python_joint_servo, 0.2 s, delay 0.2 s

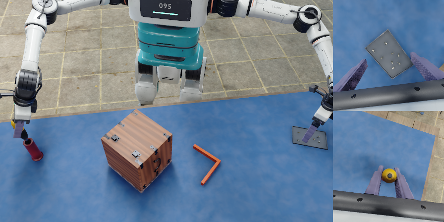R joints 102 38 -123 58 -96 70 -96, 641 -474 193, 21 -40 -89, -89 -46 0, 30. L joints 79 86 -107 63 -78 66 -147, 334 682 59, 0 -1 -100, -85 53 0, 120. Torso joints 387. Base. Camera 1166 181 1091, -62 -11 -78, -17 98 1
right.servo_j([1.787, 0.670, -2.139, 1.008, -1.671, 1.229, -1.670])
right.gripper.move(0.030)
left.servo_j([1.386, 1.494, -1.860, 1.103, -1.358, 1.146, -2.571])
left.gripper.move(0.120)
torso.move(0.387)
base.move(0.000, 0.000, 0.000)

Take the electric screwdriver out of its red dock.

right.servo_j([1.886, 0.672, -2.109, 0.998, -1.648, 1.337, -1.734])
right.gripper.move(0.000)
left.servo_j([1.385, 1.494, -1.860, 1.102, -1.357, 1.145, -2.572])
